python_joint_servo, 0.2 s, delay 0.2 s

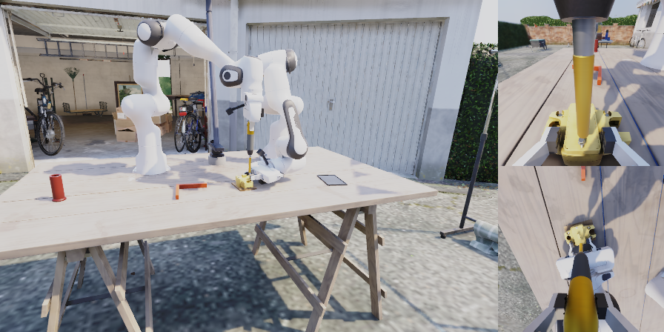R joints 40 3 9 124 -1 53 -31, 416 48 269, -1 -1 -100, -99 17 1, 31. L joints 43 37 -21 143 121 90 8, 416 51 50, 9 -98 -16, -100 -9 0, 45. Camera 1570 -379 448, -90 33 -28, 34 94 2
right.servo_j([0.700, 0.058, 0.155, 2.167, -0.012, 0.929, -0.542])
right.gripper.move(0.031)
left.servo_j([0.746, 0.643, -0.359, 2.489, 2.107, 1.577, 0.141])
left.gripper.move(0.045)

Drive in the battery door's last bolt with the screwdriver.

right.servo_j([0.699, 0.072, 0.155, 2.175, -0.015, 0.906, -0.541])
right.gripper.move(0.000)
left.servo_j([0.747, 0.651, -0.358, 2.488, 2.109, 1.570, 0.137])
